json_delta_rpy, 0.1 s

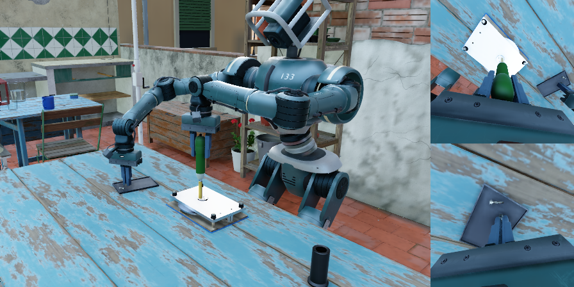R 512 -337 15, 0 0 -100, 54 -84 0, 3. L 414 -25 188, 2 0 -100, 49 -87 0, 34. Base. Camera 1112 856 567, -62 -72 -30, -76 65 1

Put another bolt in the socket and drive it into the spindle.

{"right": {"grip": 0.00}, "left": {"grip": 0.00}}
